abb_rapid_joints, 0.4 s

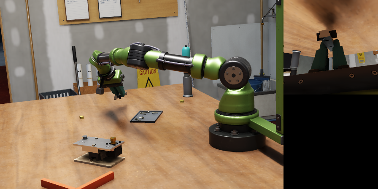R joints 33 79 -69 48 10 71 36, 246 -592 68, -42 -50 -75, 84 -54 -11, 14. Camera 561 1185 455, -22 -95 -22, -97 24 -7
MoveAbsJ [32.7,79.1,-68.5,47.9,10.0,71.1,36.3], vmax, fine, tool0;
g_MoveTo 14.4;

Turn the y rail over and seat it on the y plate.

MoveAbsJ [18.8,70.2,-64.1,63.2,1.9,68.3,6.2], vmax, fine, tool0;
g_MoveTo 0.0;
